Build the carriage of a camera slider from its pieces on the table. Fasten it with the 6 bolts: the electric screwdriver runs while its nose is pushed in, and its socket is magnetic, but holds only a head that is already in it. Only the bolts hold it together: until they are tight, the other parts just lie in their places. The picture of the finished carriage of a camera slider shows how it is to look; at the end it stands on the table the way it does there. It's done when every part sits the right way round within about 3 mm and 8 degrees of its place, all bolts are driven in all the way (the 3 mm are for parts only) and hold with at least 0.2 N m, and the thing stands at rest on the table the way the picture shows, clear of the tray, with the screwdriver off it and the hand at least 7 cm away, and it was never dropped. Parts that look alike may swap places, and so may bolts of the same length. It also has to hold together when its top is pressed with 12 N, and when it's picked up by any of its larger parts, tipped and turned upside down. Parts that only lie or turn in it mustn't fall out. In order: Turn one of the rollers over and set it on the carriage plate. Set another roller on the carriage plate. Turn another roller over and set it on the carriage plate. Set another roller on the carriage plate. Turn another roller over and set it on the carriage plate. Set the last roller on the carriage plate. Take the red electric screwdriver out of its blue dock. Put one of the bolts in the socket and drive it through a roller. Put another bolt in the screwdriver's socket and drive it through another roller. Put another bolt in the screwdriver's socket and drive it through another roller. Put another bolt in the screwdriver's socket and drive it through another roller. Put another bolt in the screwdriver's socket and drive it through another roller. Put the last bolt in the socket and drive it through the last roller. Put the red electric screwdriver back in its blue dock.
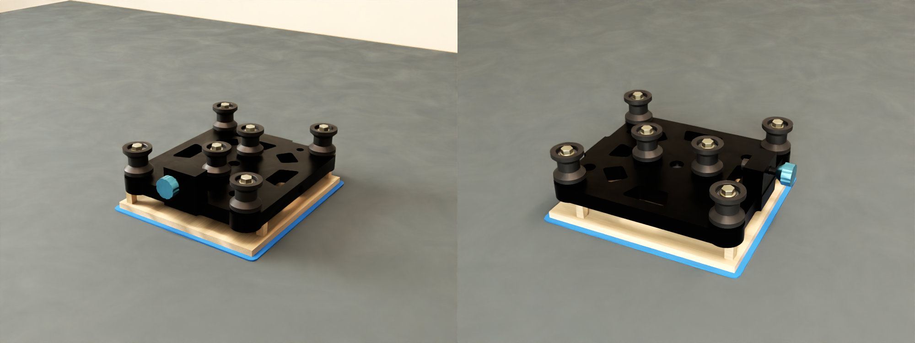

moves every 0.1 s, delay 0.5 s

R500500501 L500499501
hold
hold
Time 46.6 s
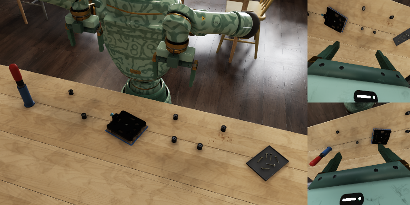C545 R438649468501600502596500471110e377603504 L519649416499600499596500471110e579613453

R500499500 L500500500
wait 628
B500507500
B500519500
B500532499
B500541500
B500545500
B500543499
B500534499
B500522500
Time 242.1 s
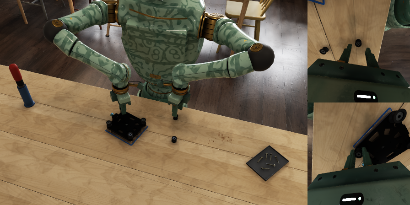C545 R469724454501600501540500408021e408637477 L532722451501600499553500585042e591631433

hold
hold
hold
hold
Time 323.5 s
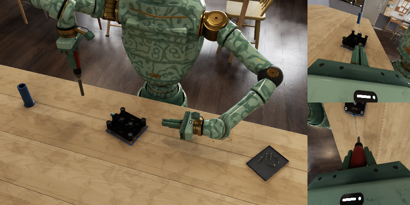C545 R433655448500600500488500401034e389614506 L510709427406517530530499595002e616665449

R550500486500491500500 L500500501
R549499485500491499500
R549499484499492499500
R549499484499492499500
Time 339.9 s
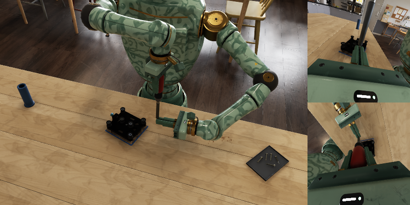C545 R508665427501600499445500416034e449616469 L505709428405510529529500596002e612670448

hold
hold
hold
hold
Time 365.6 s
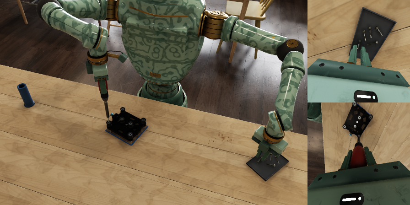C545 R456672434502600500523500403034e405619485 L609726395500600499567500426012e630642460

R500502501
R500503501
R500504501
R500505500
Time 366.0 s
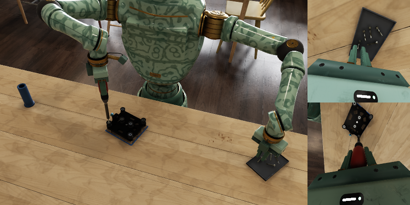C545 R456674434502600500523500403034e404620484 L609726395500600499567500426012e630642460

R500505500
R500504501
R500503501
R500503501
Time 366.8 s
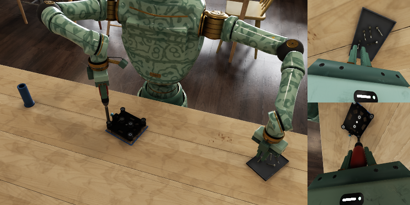C545 R456678434502600500523500403034e404622484 L609726395500600499567500426012e630642460

hold
R500499500
hold
hold
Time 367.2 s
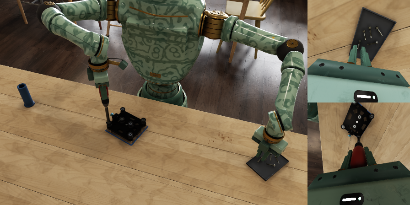C545 R456679434502600500523500403034e404623484 L609726395500600499567500426012e630642460

hold
hold
hold
hold
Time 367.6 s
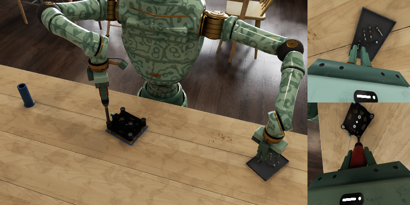C545 R456679434502600500523500403034e404623484 L609726395500600499567500426012e630642460

hold
hold
hold
hold
hold
hold
hold
hold
hold
hold
hold
hold
hold
hold
hold
hold
hold
hold
hold
hold
hold
hold
hold
hold
hold
hold
hold
hold
hold
hold
hold
hold
hold
hold
hold
hold
hold
hold
hold
hold
hold
hold
hold
hold
hold
hold
hold
hold
hold
hold
hold
hold
hold
hold
hold
hold
hold
hold
hold
hold
hold
hold
hold
hold
hold
hold
hold
hold
hold
hold
hold
hold
hold
hold
hold
hold
hold
hold
hold
hold
hold
hold
hold
hold
hold
hold
hold
hold
hold
hold
hold
hold
hold
hold
hold
hold
hold
hold
hold
R500499501
hold
R500500501
hold
hold
R500500501
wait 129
L500499500500500500503
L500504501
L500511501500500500495
L500514501
L500513501
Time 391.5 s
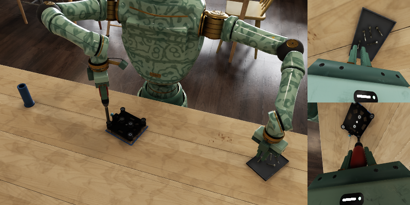C545 R456679434502600500523500403034e403623484 L609726395500600499567500426012e630642460

L500508501
hold
hold
L500500500500500500490
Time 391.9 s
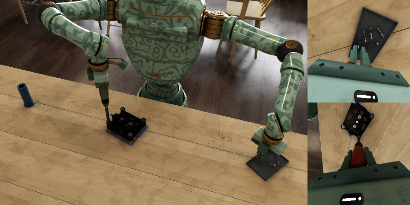C545 R456679434502600500523499403034e403623484 L609729395500600500567500426010e630643460

hold
hold
hold
hold
hold
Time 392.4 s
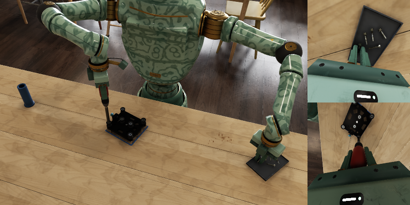C545 R456679434502600500523499403034e403623484 L609732395500600500567500426010e629644459

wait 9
R500501501 L500497501
R500502501 L499490501
R500503501 L498481501500502501500
R500504500 L493473502500507502500
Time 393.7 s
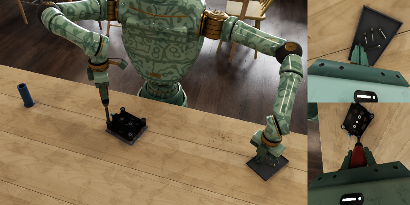C545 R456679434502600500523499403034e403623484 L609732395500600500567500426002e629644459

R500504500 L488473505501514505500
R500504500 L480483507502523508500
L474492508502529511500
L470497509500532512500
L471498510498532513500
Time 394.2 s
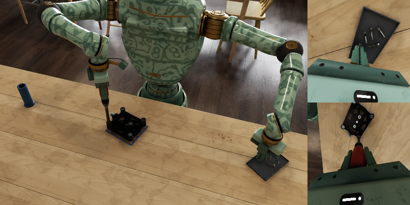C545 R456680434502600500523499403034e403623484 L608728395499600499566500425002e630643460

L472498510497531513500
R500503500 L472498509496531513500
L472497508495531514500e497499497
R500504500 L471497509494531514500
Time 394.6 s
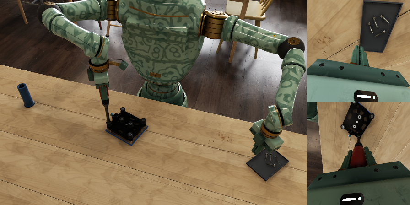C545 R456680434502600500523500403034e404623484 L600720398489599503540507408002e631641462

L471497509492530515500
L472497509491529515500
L472496509490529516500
L472495510489529516500
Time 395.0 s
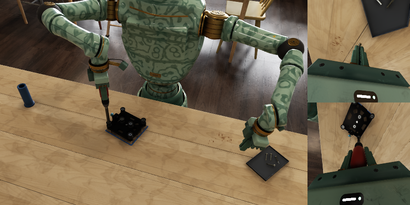C545 R456680434501600500523500403034e404624484 L587719403473596508493506400002e631642461

R500503500 L473495509487527516500
L473496509486526517500
R500503500 L472497509486526517500
L472496509485525517500
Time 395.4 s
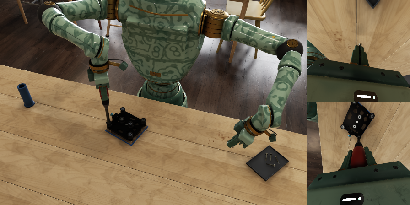C545 R456681434501600500523500403034e404623484 L575718407458590513450489414002e630643460

R500503501 L472495509483524518500e497503495
L472495509482523518500
L472496509481523518500
L473496510481522519500
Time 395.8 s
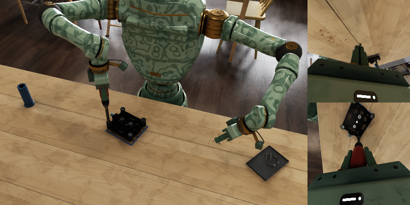C545 R456681434501600500523500403034e404623484 L563716412444581517426461445002e629645459

R500504501 L473496510480520519500
L473495509479519519500
L473495509478518519500
R500503501 L474496509478517520500
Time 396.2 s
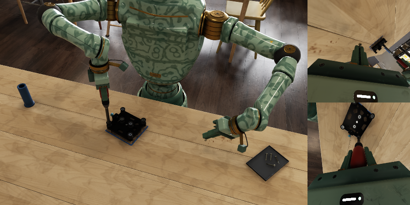C545 R456681434501600500523500403034e403624484 L552714416432570522427434485002e628647457

R500504501 L474496509477516520500
L473495508476514520500
L473495508475513520500
L473496508475512520500
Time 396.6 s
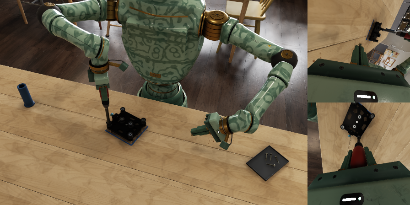C545 R456681434501600500523500403034e403624484 L540713420422557525449419528002e626651455

L473496509475511520500
R500503500 L473496509474510521500
L473495509474508521500e488519498
L474495509475507521500
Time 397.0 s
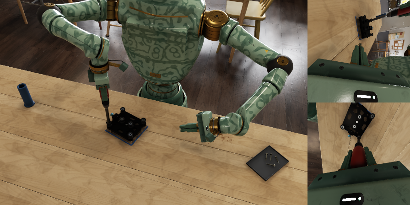C545 R456681434501600500523499403034e403624484 L529712423414543528483425564002e623657453

L477496508477505518500
L482497507480503515500
R500503500 L488497504487502511500
L493498503492501506500
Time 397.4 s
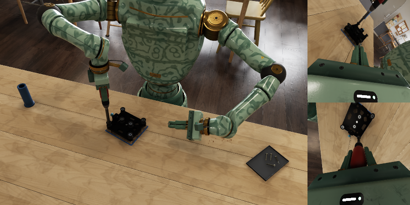C545 R456682434502600500523500403034e403624484 L517710426408528529514454588002e619665452

L497499501
hold
hold
hold
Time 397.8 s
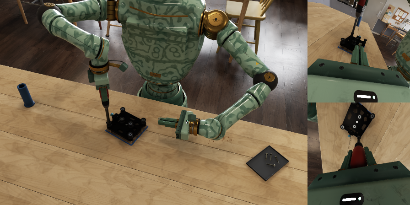C545 R456682434502600500523500403034e403624484 L507709428405513530529492595002e614673452

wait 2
L500500500500500501500
R500499500
R500494500 L500499500500500500500
R500488500
R501480501
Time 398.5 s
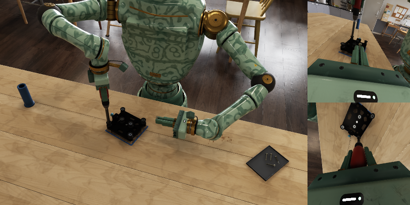C545 R456682434502600500523500403034e404624484 L505708428405510530530500595002e613675452

R502469501
R504462500
R517464497
R531472493
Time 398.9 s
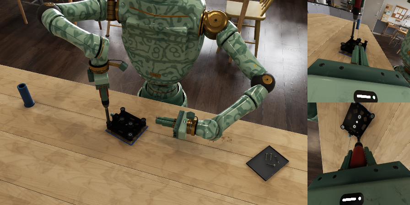C545 R456681434502600500523500403034e404624484 L505708428405510529530500595002e613675452

R543483492
R547491492
R549495493 L500500501
R549495494
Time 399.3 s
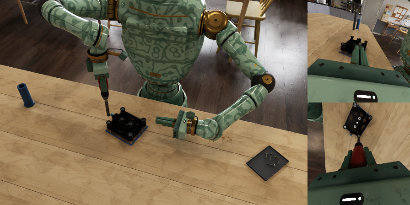C545 R457668434502600500523500403034e405617485 L505708428405510530530500595002e613675452

R548495494
R546496493
R541498494
R535500495
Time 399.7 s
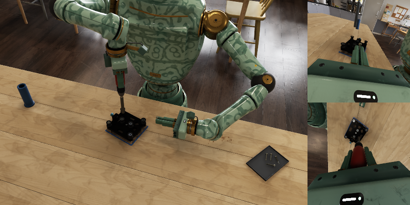C545 R476661431501600501523500403034e419612478 L505708428405510530530500595002e613675452

R526500497
R518500498
R509500499
hold
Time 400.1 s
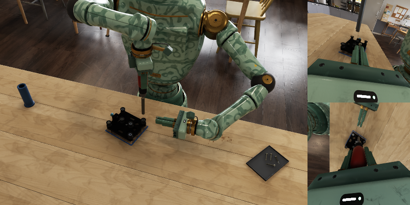C545 R496660428501600501523500403034e437611472 L505708428405510530530500595002e613675452

R500499501
hold
hold
hold
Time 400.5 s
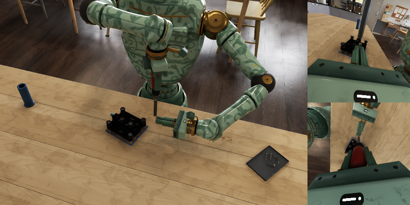C545 R506660427501600500523500403034e448612471 L505708428405510530530500595002e613675452

hold
hold
hold
hold
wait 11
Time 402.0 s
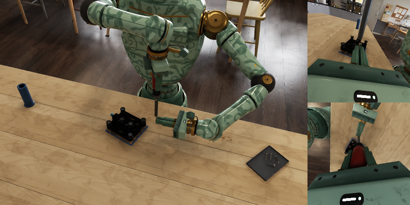C545 R506661427502600500523500403034e449612470 L505708428405510530530500595002e613675452

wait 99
R501500501
R502502502
R503504503
R503504503
R502503502
R500502502
R500502501
R499501501
R500501501500503500500
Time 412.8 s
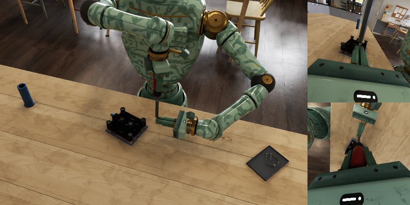C545 R507662428502600500523500403034e449613470 L505708428405510530530500595002e613675452

R500501501500510500500
R500500501500517500500e501505498
R500500501500520500500 Le500499499
R500500500500520500500e500504498 L500498500
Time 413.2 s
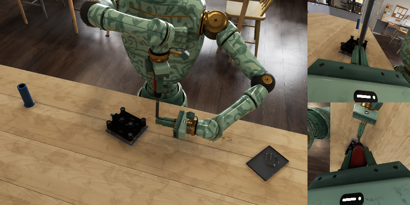C545 R507664428502600500523500403034e448613470 L505709428405510529530500595002e613675452

R500498502500520500500
R500503502500520500500
R500499499500520500500
R500499501500520500500
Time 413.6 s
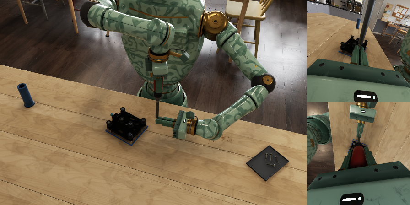C545 R507664428502600500506500400034e448614470 L505709429405511529530500595002e613676452

R501499502500520500500
R500499501500519500500
R500500501500519500500
R500499501500520500500
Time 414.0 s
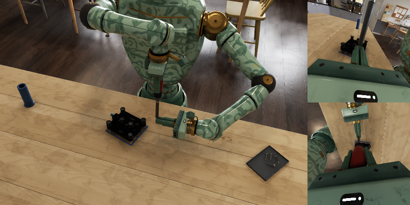C545 R507664428502600500476500403034e448616469 L505708428405510530530500595002e613675451

R500499501500520500500
R501499501500517500500
R501499501500509500500
hold
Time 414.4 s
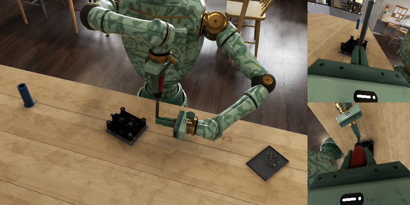C545 R508664428501600499449500414034e448616469 L505708428405510530530500595002e613675451

hold
hold
hold
hold
